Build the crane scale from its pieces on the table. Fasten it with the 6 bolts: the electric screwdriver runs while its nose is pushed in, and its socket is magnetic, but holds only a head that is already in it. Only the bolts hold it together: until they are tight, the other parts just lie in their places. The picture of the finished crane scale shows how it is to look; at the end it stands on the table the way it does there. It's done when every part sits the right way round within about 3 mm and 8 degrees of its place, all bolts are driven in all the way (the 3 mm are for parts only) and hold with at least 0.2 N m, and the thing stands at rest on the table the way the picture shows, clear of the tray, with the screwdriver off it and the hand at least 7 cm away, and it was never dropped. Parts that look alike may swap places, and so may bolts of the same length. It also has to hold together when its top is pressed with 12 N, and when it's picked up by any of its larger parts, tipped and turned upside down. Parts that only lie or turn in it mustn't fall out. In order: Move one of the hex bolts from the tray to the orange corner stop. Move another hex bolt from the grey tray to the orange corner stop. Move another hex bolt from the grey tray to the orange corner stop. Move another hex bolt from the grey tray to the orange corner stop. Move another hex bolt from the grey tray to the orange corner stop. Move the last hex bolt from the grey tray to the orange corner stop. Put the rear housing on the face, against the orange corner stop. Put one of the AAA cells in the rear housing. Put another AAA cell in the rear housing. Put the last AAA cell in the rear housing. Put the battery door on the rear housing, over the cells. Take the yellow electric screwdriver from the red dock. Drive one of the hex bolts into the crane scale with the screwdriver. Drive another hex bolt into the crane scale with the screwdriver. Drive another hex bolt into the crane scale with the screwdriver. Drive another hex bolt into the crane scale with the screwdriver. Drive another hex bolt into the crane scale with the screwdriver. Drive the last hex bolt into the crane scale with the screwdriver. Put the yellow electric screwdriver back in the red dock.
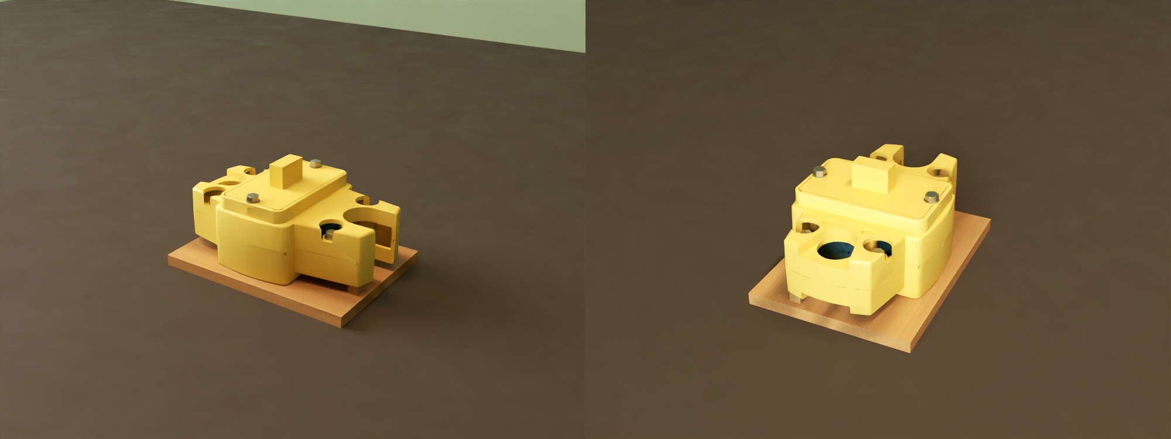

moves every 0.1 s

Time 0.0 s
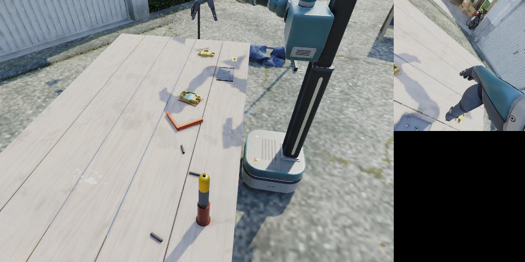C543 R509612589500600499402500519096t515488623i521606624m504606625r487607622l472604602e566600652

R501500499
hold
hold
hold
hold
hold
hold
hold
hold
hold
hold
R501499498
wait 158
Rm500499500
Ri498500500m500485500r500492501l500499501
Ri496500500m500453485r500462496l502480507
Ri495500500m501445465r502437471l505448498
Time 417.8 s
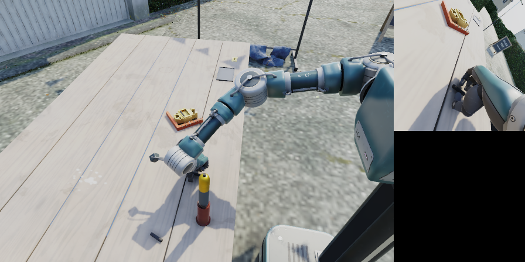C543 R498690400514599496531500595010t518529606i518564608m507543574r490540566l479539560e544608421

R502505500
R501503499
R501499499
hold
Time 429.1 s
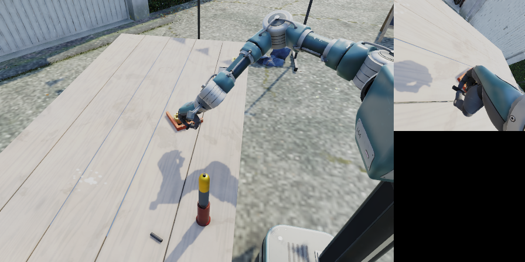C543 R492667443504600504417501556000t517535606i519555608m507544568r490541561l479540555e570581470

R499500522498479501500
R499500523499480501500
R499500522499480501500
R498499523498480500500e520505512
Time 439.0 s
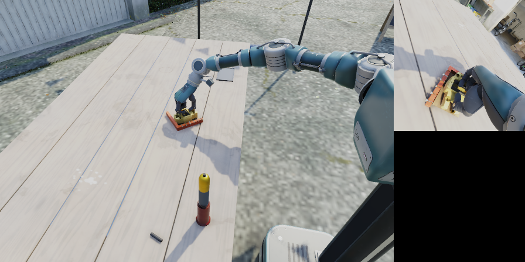C543 R487681480507600494413503451008t517529606i519560608m507544568r490541561l479540555e576606473

R502494499t500497500i499510500m500500503r500500502l500500502
R504490500501500500500t499489500i498514500m500499504
R509488503503501499500t497485503i497517501m500499505r500499503
R514487505505501499500t497485508i497516509r500500502l500500502
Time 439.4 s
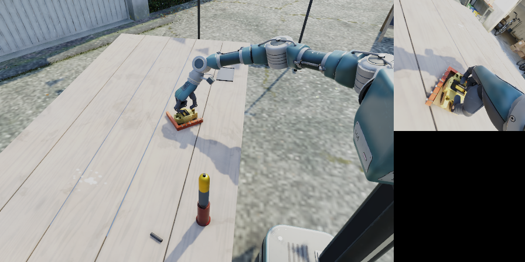C543 R488678481508600495413504452022t516521607i517573608m507543572r490541563l478540557e579603475

R517488507506500499500t497487512i498511512r500500502
R517488507505500499500m499500501r500500502
R515490506505500499500i500504505l500499501
R511493504504500499500t500499502
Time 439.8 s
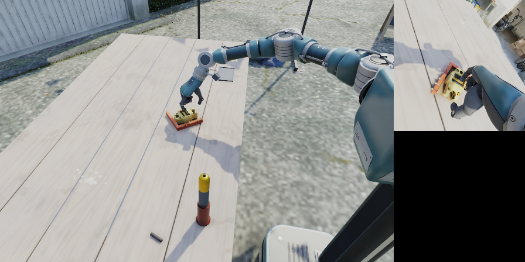C543 R494674485509600503412509453041t513508619i515585620m506543574r490540566l478540559e586598480

R508496503t501499501l501499501
Rt502498501
hold
hold
hold
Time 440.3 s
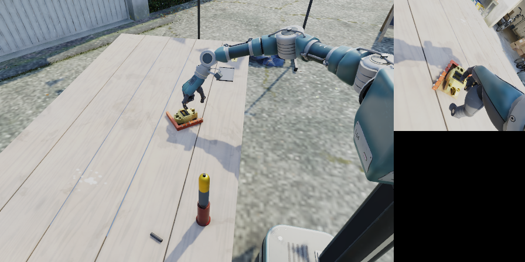C543 R496673486510599505413511453044t515506620i515588621m506543574r490540566l479539560e588597481

hold
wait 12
R500500496
R499501493
R498502489
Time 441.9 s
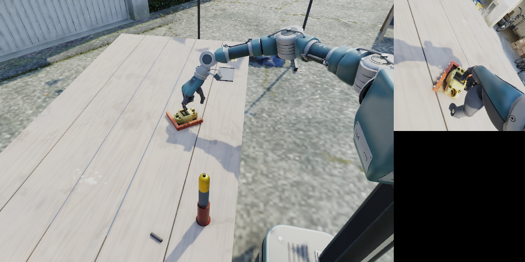C543 R496673484510599505413511452044t515506620i515588621m506543574r490540566l479539560e587597481

R497503489
R498503491
R500504494
R501504497
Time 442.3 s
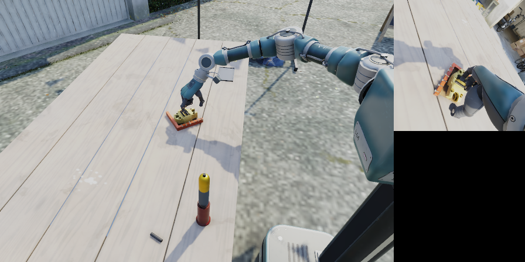C543 R495675482510599505413511453044t515506620i515588621m506543574r490540566l479539560e586598480

R501505498
R501504499
R501504499
R501503501
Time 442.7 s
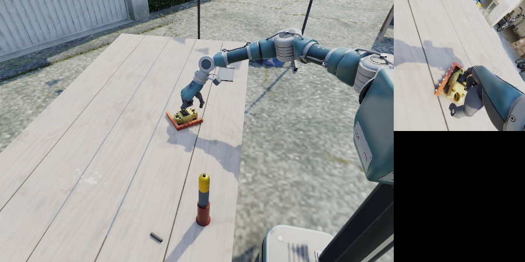C543 R495677482510599505413511453044t515506620i515588621m506543574r490540566l479539560e586599480

R501501504
R501500505
R500499504
R499499503
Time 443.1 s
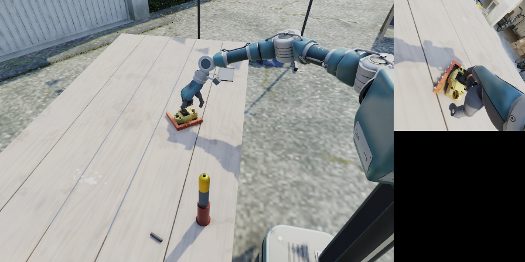C543 R494678484509599505413511453044t515506620i515588621m506543574r490540566l479539560e585600480

R499498504e494499497
R499498504
R498498504
hold
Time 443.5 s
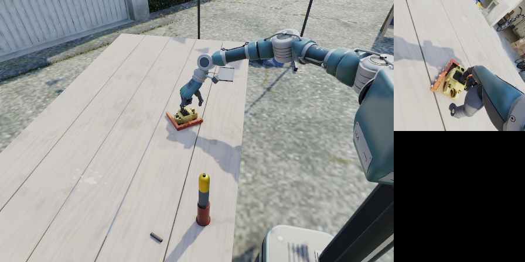C543 R493677486510599505413511453044t515506620i515588621m506543574r490540566l479539560e584600479

R500500500
hold
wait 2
R501498498
R501496498
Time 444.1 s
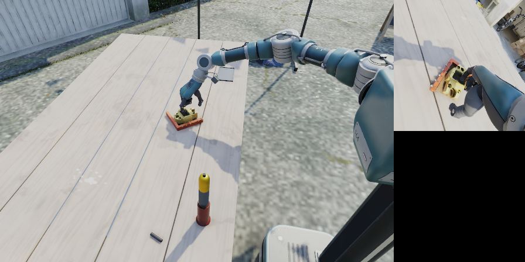C543 R493677486510599505413511452044t515506620i515588621m506543574r490540566l479539560e583600478

R502493499
R502488499
R501484498
R500483498
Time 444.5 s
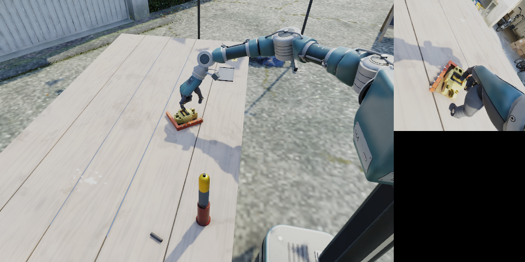C543 R493673486509599505413510453044t515506620i515588621m506543574r490540566l479539560e584598479

R501485499
R502489499
R502492499
hold
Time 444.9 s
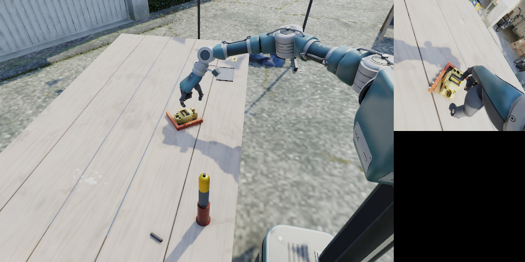C543 R494669486509599505413511453044t515506620i515588621m506543574r490540566l479539560e586596480

R501498498
hold
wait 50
R501497499
R500495499t500502498i500498497
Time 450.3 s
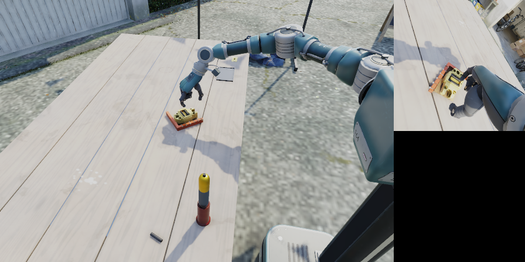C543 R494669486510599505413511453044t515506620i515588621m506543574r490540566l479539560e586596480

R500492499t500507491i501492488
R500490499t501512487i501488487
R500490499t501511489i501489490
R500492499t501509494i501490497
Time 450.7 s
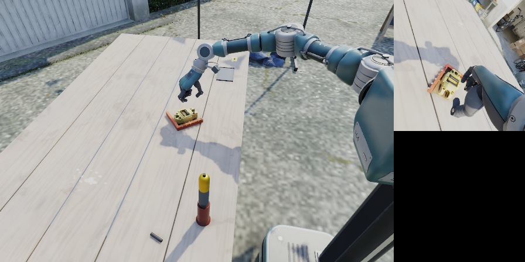C543 R493665486510599505413511453025t516519607i516574608m506543574r490540566l479539560e586595480

Rt501508498i501490499
Rt501510499i501495500
Ri501495500
Rt499498499i500497499r500500499l500500499
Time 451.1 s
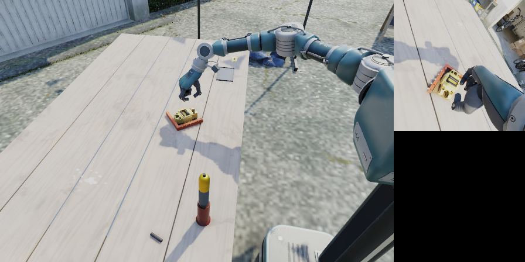C543 R493665486510599505413511453011t517529606i518566608m506543574r490540566l479539560e586594480

Rt500502498i501491496m501500497r500500497l500500498
Rt501509496i503486493l500500497 B502501500
Rt502513496i503486494m500500497r500500497 B510505500
Rt501510497i501493498m500500497r500500497l501501497 B522510500
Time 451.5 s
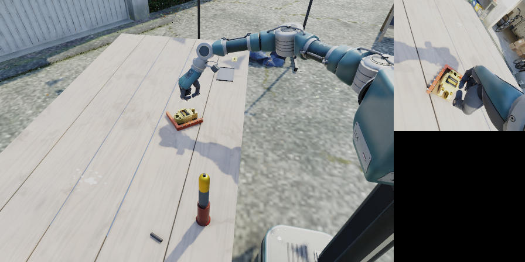C543 R492665486509599505413510453000t518537602i521552601m506543571r490540563l479539557e585594480

Rt499494503i497511506m500500503r500500502l500500502 B535516500
Rt499492504i498513507r500500502l500500502 B543520500
Ri498511505 B547522500
Ri499504501r500500502l500500502 B546522499
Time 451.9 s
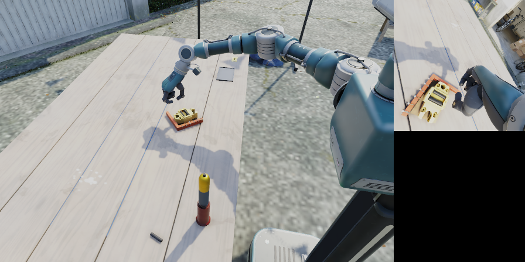C543 R472665481510599505413511453008t517530606i518564608m507543574r490540564l479539558e567594476

Rt500499501 B540519499
B531514499
B518508500
hold
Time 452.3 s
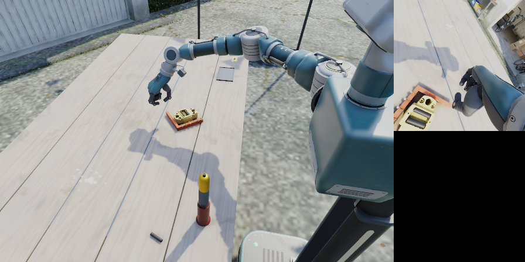C543 R460665478510599505413511453009t517530607i517565608m507543574r490540566l479539560e554594473

hold
hold
hold
hold
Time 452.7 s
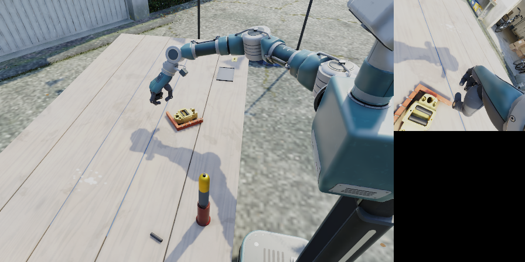C543 R462665479509599505412510453009t517530607i517565608m507543574r490540566l479539560e554594473

hold
hold
hold
hold
hold
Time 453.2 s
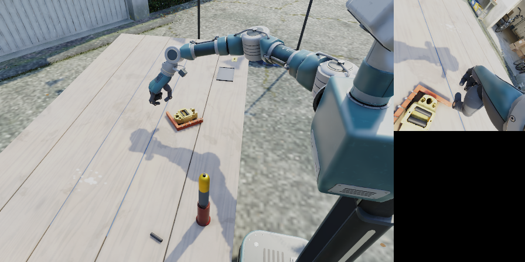C543 R461665479510599505413511453009t517530607i517565608m507543574r490540566l479539560e554594473

hold
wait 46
R501499495
R500500488499499500500
R500500475498497500500
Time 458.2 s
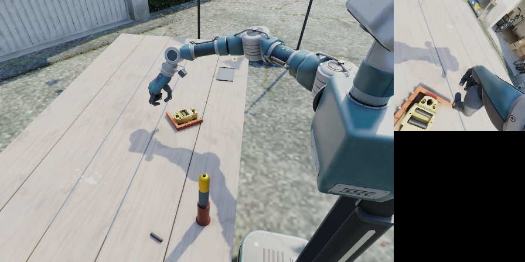C543 R461665477510599504413510452009t517530607i517565608m507543574r490540566l479539560e554594473

R499501460497496499500
R498501449496495499500
R496502443496494499500e490500495
R496502441495493498500
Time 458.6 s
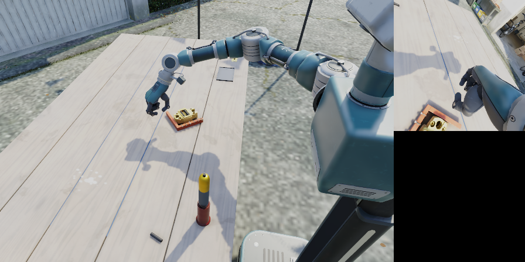C543 R460666459511599500416509446009t517530607i517565608m507543574r490540566l479539560e552595472

R495501441495493498500
R496501442495494498500e484503490
R498502443495494499500
R499503443495494498500
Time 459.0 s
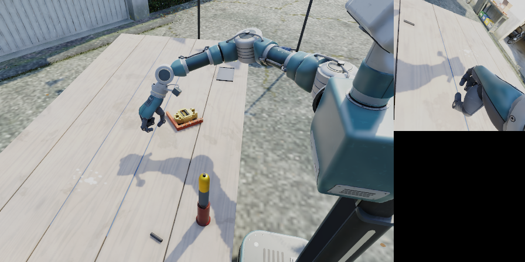C543 R458667436514599495422507438009t517530607i517565608m507543574r490540566l479539560e546595469

R498504442495493498500e480505486
R496503442496493498500
R495502443496494498500
R494500443495494498500
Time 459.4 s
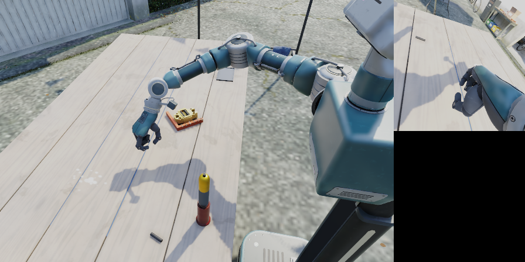C543 R456668413517598490428506431009t517530607i517565608m507543574r490540566l479539560e538597462

R495503440495494498500e474507474
R495503439496494498500
R496503439496494498500
R497504441496493497500
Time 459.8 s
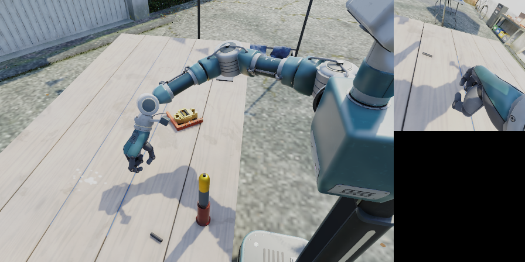C543 R454670389522597486435504425009t517530607i517565608m507543574r490540566l479539560e528600451

R498502442496493497500e477510466
R498502442496494497500
R497503442496494498500
R497503445496494498500e481511460
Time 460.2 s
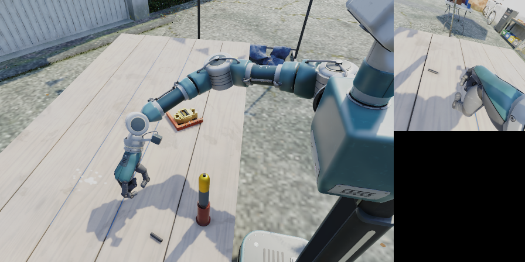C543 R453671365527595483442502419009t517530607i517565608m507543574r490540566l479539560e519604437

R500503449496495498500
R506504457498496498500
R515509465
R522513473499499500500
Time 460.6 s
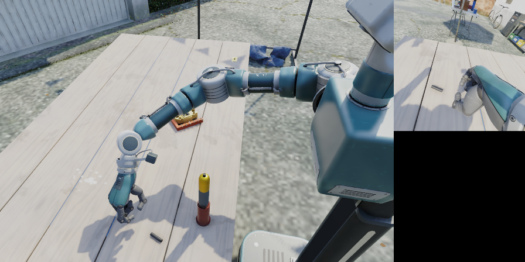C543 R455673348531593481447501415009t517530607i517565608m507543574r490540566l479539560e514607426

R527517478e502505501
R527517482
R525516484
R520515487
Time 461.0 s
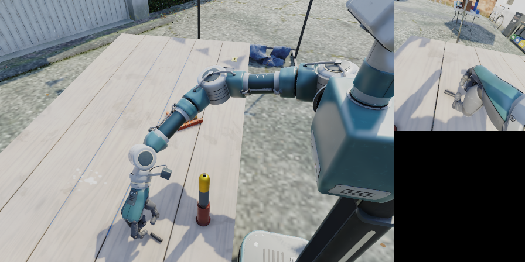C543 R465680340531593480447500415009t517530607i517565608m507543574r490540566l479539560e515609427

R512511492
R505506496
R502503498
hold
